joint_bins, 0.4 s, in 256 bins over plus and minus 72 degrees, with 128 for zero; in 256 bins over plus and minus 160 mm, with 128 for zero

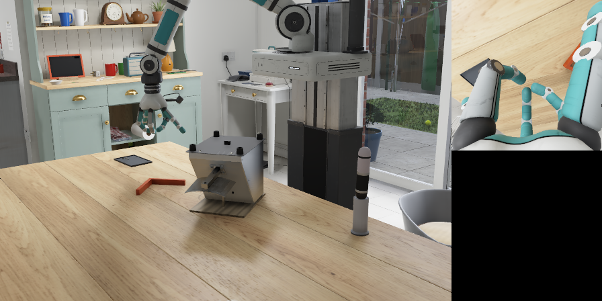R joints 35 49 104 1 27 -50, 476 -292 152, -1 1 -100, 97 24 0, 16, tips 0 -16 133, 112 -37 130, 9 13 132, -9 13 133, -113 -37 129. Torso joints 835. Base. Camera 1339 1481 571, -54 -81 -24, -83 56 -2

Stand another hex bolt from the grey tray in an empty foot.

138 146 102 128 136 100 26 128 128 128 128 128 128 128 128 128 128 128 128 128 128 128 128 128 128 128
